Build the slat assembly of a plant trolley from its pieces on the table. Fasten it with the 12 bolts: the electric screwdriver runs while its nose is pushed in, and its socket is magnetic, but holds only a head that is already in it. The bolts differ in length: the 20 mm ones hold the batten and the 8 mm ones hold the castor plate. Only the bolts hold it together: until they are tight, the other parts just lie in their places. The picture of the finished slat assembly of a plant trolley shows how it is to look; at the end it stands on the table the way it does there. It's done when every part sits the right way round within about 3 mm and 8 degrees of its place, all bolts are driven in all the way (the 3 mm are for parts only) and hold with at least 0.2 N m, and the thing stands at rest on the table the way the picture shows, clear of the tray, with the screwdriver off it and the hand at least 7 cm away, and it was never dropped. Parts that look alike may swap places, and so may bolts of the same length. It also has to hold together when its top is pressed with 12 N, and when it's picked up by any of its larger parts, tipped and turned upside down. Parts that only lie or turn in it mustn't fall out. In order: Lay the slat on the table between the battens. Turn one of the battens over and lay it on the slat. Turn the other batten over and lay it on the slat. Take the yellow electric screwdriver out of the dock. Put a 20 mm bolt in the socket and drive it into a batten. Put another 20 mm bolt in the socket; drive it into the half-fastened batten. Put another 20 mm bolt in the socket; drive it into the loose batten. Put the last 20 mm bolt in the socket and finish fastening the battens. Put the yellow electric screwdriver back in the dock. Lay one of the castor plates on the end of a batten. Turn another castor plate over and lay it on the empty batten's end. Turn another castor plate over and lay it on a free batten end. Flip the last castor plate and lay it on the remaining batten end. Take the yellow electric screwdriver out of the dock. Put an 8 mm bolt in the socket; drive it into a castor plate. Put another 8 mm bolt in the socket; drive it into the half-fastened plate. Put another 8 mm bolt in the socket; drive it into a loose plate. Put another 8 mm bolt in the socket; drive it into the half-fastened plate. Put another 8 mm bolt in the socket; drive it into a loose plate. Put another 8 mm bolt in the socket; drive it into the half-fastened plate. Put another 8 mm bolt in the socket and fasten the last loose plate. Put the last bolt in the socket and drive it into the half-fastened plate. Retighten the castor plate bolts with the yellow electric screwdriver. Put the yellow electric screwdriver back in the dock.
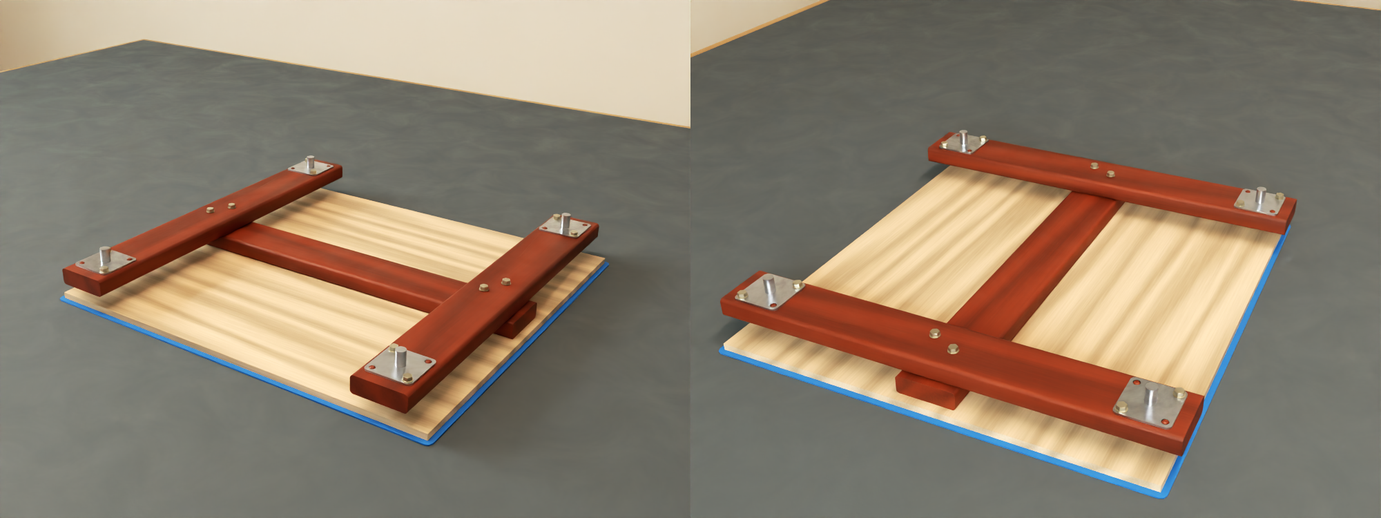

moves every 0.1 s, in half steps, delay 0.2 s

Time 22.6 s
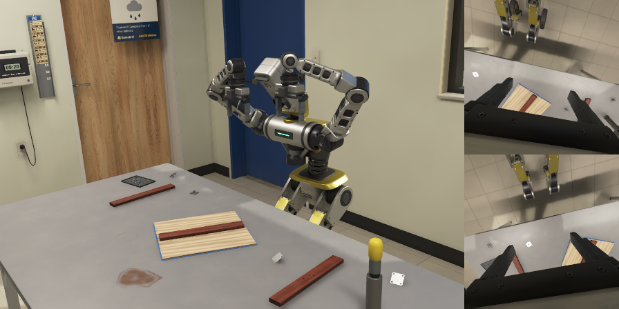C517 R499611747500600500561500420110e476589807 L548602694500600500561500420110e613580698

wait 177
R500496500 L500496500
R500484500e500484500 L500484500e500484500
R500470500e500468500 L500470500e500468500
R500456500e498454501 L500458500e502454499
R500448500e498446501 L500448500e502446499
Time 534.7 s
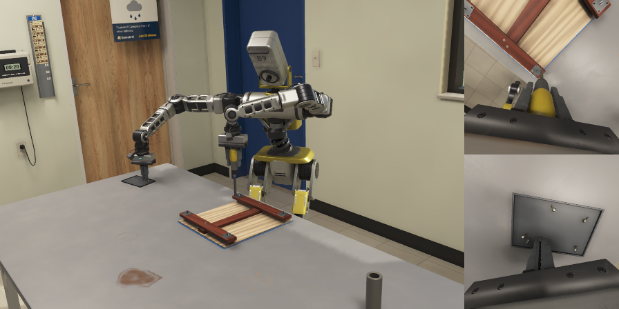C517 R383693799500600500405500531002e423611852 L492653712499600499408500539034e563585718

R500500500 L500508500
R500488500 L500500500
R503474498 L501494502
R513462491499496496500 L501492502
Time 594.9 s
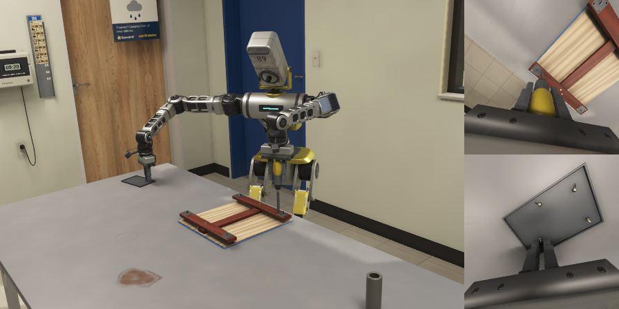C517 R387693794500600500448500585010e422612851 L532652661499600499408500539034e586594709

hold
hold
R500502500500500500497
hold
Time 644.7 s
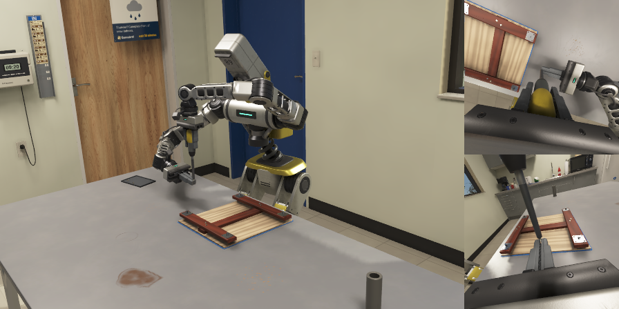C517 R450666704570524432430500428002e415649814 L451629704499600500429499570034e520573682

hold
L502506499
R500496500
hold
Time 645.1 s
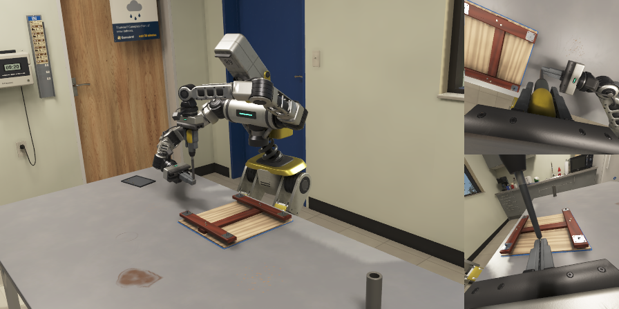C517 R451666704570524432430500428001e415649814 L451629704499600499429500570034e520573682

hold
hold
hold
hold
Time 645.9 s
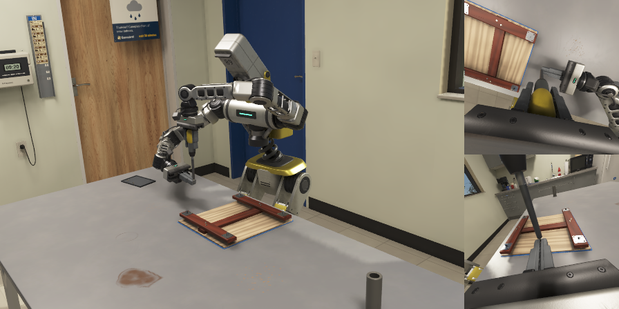C517 R451666704570524432430500428001e415649814 L451629704499600500429499570034e520573682

hold
R500496500498500497500
R500496500494500492500
R499496498489500488500 L500508500
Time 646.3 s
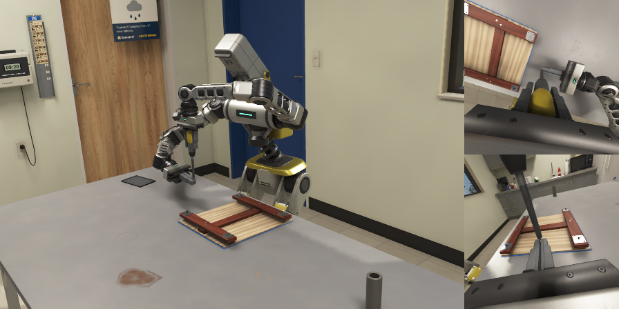C517 R451666704570524432430500428002e415649814 L451629704499600500429499570034e520573682

R499496498485500486500
R502496499485500486500
R502496499484502485500
R500496500487500485500 L503506500
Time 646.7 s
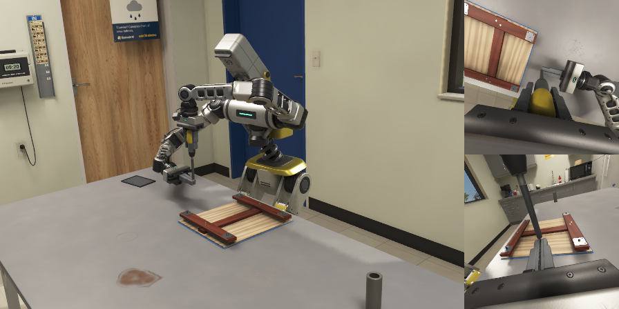C517 R450666704571515431430500428001e417653814 L451630704498600499429499570034e520574682

R500498500490500490500
R500496500494500495500
L503506500500500497500
R500498500
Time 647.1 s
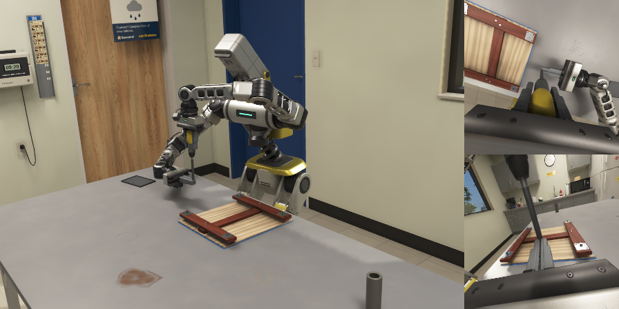C517 R450666704571503430430500429001e421658813 L451630704498600500429499570034e520574682

hold
hold
R500496500
hold
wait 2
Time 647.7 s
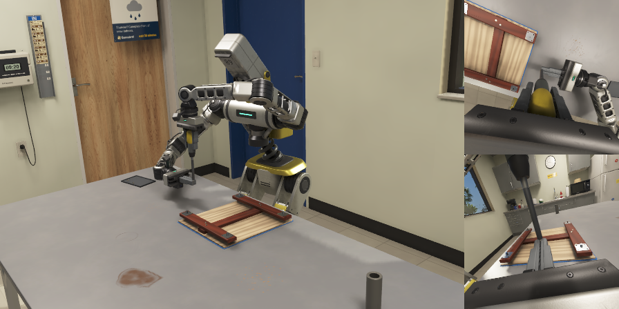C517 R451666704571501430430500429001e422658813 L451630704498600500429499570034e520574682

hold
hold
hold
hold
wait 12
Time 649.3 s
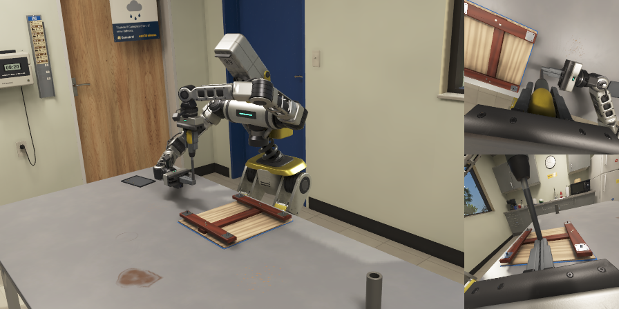C517 R451666704571501430430500429001e422658813 L451630704498600500429499570034e520574682

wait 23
L502502499
R500498500499500498514 L500498500
R500498500499500498510 L501498502
L501496502
hold
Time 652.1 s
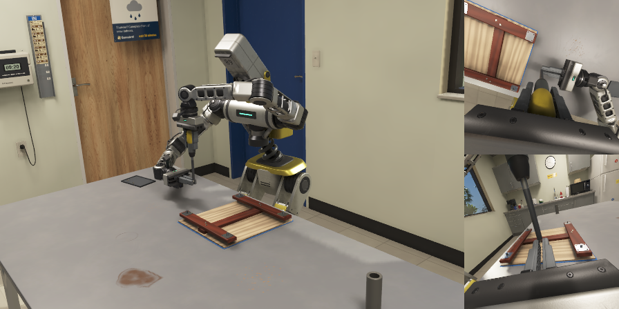C517 R451666704571501430430500429006e422658813 L451630704499600500429499570034e520574682

R498502501
R491504509
R480504520501500502500e489490518
R466504535503500508500
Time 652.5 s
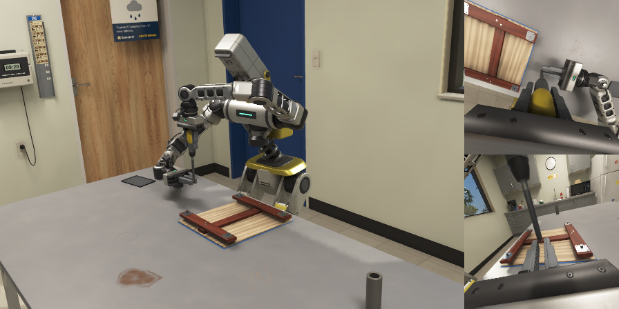C517 R451665704572500430430500428011e422659813 L451630704499600499429500570034e520574682

R453504547505500516500
R439510559506498528500 L500496500
R432516567508496539500 L499498498
R430518571509496543500 L496504488
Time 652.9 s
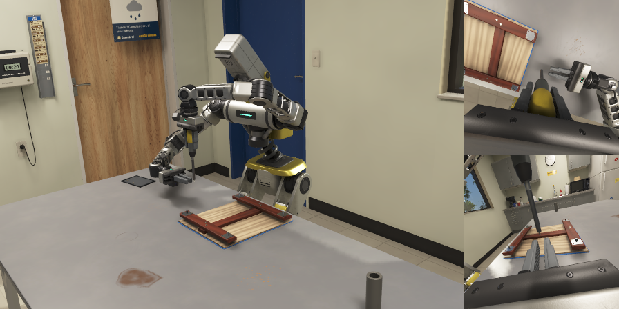C517 R444666711571505430430497429011e419655819 L451630704499600500429500570034e520574682

R430518573511494542500 L493510473
R428518575511492542500 L484520450
R425514574511490542500 L477528430
R425516574512490541500 L473536418
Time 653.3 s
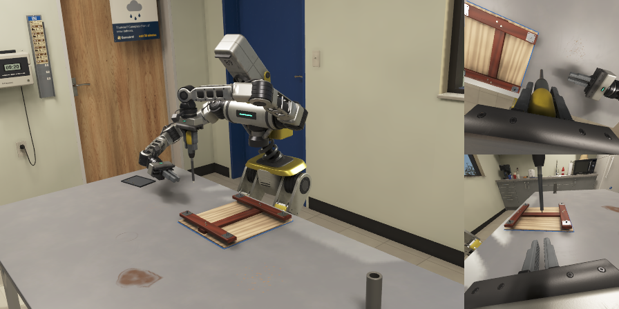C517 R429670725568530433435482426011e414644830 L450631702499600500429500570034e520575682

R425516574512488541500 L472536414
R427518573512486541500 L475536414
R426516571514484539500 L481534423
R424516572515484538500 L489532451500500500500
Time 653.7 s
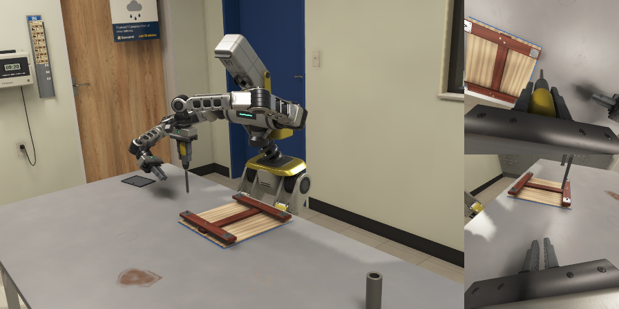C517 R415673739561552440446472421011e413635838 L445637688499600500429499570034e517582680

R424514572515484538500e498468514 L498528480
R424514575515482538500 L500516497
R422514576517482537500 L500504500
R424516575519480536500
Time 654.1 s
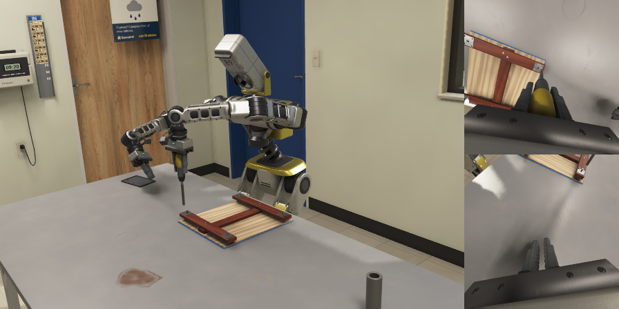C517 R397677757546576455467467411011e412629841 L442645674500600500429500570034e514588679

R424514575520480535500
R424514575519478533500
R422512576521478532500
R424508575522478531500
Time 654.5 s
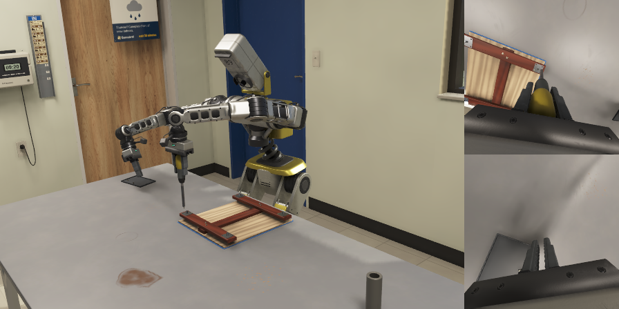C517 R381680773529591471489473404011e412625843 L442646674499600500429500570034e514589679

R425506574522478531500
R431512568523478528500
R439518559520482525500
R461526535513488515500
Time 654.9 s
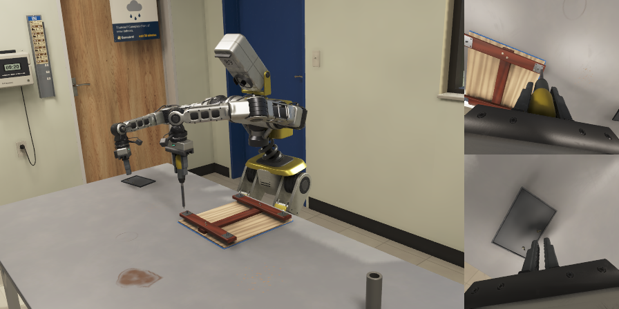C517 R364682789511599489510488401011e412623843 L442646674499600500429500570034e514588679

R485528516
R498518501
hold
hold
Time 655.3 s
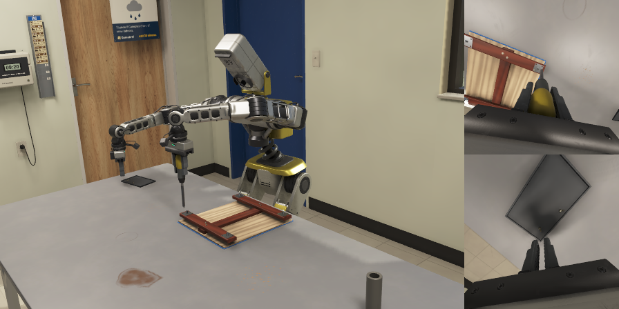C517 R356687798501600500520500402011e412624842 L442646674499600500429500570034e514588679

R500500500
hold
hold
hold
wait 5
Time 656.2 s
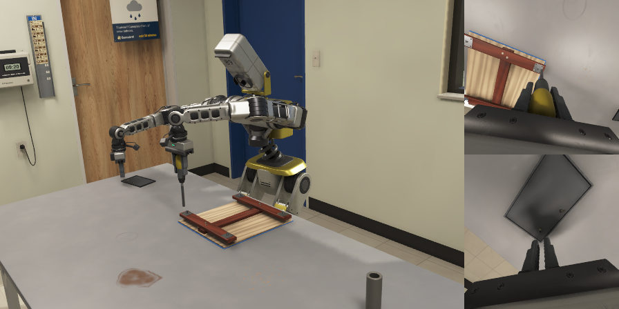C517 R356687798500600500520500402011e412624842 L442646674499600500429500570034e514588679

hold
hold
hold
hold
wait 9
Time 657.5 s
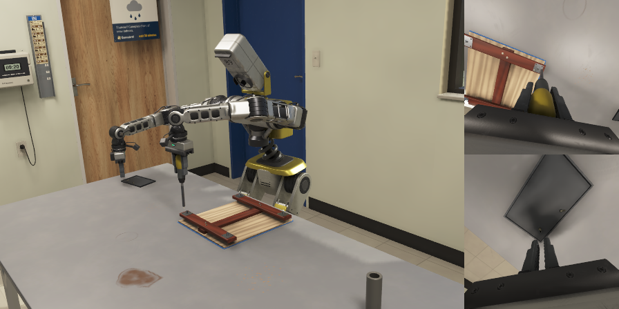C517 R355687798500600500520500402011e412624842 L442646674499600500429500570034e514588679

hold
hold
hold
hold
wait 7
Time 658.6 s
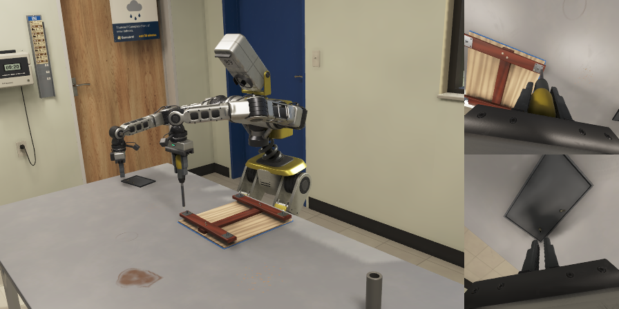C517 R356687798500600500520500402011e412624842 L442646674499600500429500570034e514588679

L498502497
L491510491
L491516491
L495516496
L497510500
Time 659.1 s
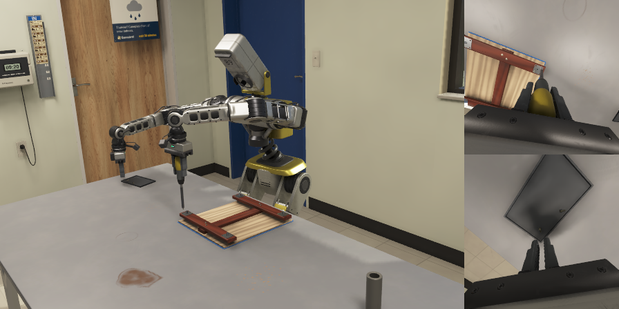C517 R356687798500600500520500402011e412624842 L441648673500600500429500570034e513589679

L497506500
L499506498
L500506500
L501508502
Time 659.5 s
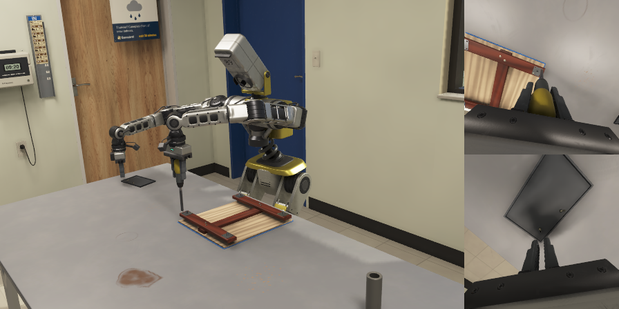C517 R355687798500600500520500402011e412624842 L440650673499600500429500570034e512591679

L500508500
L500506500
L500508500
L500508500
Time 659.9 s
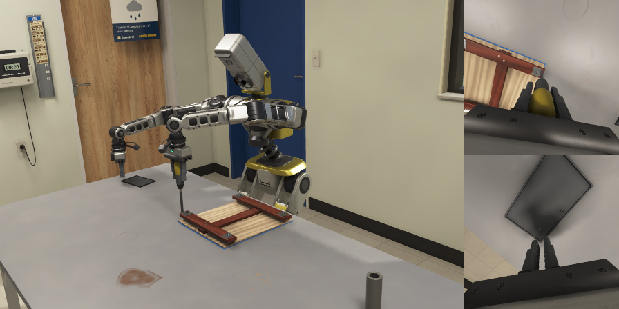C517 R356687798500600500520500402011e412624842 L440651673499600500429499570034e512592679

L499508498
L500506497
hold
hold
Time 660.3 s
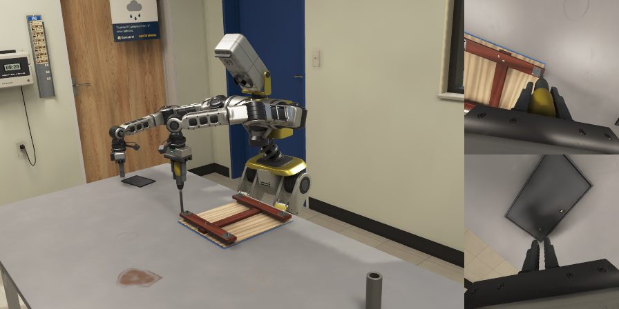C517 R356687798500600500520500402011e412624842 L440652673500600500429499570034e512592679

L502506499
L500506500
hold
hold
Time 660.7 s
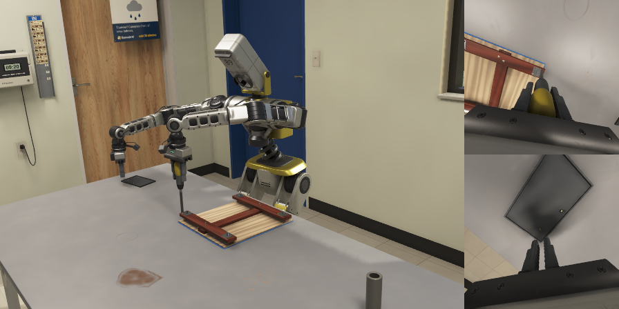C517 R356687798500600500520500402011e412624842 L440652673499600500429499570034e512592679

hold
hold
hold
hold
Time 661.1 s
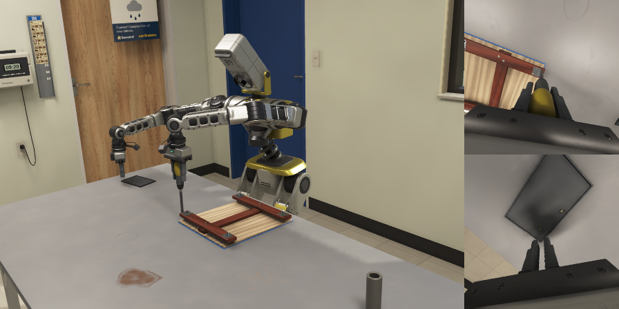C517 R356687798500600500520500402011e412624842 L440652673499600500429499570034e512592679

hold
hold
hold
hold
